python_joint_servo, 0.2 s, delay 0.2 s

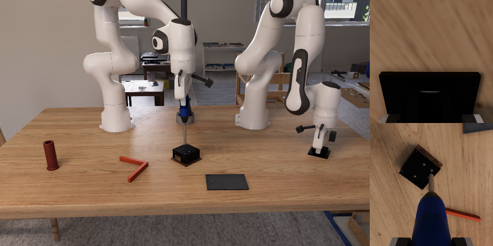R joints 16 0 24 128 3 53 -42, 458 -18 277, -3 3 -100, 98 -17 -3, 34. L joints -25 19 -5 156 14 6 13, 386 571 27, 1 0 -100, -83 56 0, 49. Camera 1541 -49 631, -92 3 -38, 3 100 0
right.servo_j([0.283, -0.007, 0.416, 2.228, 0.057, 0.919, -0.732])
right.gripper.move(0.034)
left.servo_j([-0.435, 0.326, -0.080, 2.715, 0.250, 0.104, 0.220])
left.gripper.move(0.049)

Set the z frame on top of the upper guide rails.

right.servo_j([0.283, -0.008, 0.416, 2.227, 0.057, 0.921, -0.732])
right.gripper.move(0.000)
left.gripper.move(0.026)
